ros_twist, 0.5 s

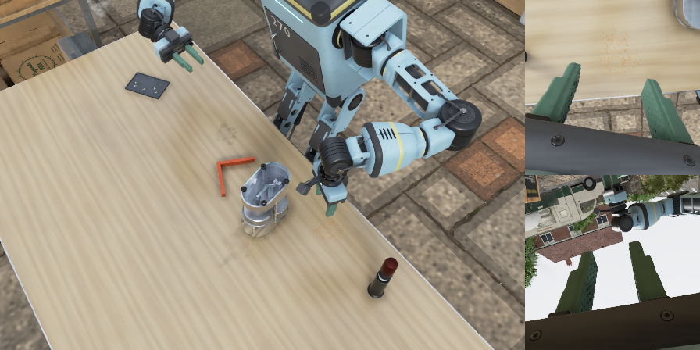R 418 -61 369, -12 99 -12, -99 -11 7, 32. L 355 475 239, 0 0 -100, -33 -95 0, 60. Base. Camera 878 887 1327, -33 -44 -83, -80 60 0

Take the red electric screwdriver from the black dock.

right_twist: {linear: {x: 0.000, y: 0.000, z: 0.000}, angular: {x: 0.00, y: 0.00, z: 0.00}}
right_gripper: {position: 0.032}
left_twist: {linear: {x: -0.035, y: 0.229, z: 0.002}, angular: {x: -0.01, y: -0.01, z: 0.32}}
left_gripper: {position: 0.060}
cmd_vel: {linear: {x: 0.000, y: 0.000}, angular: {z: 0.000}}
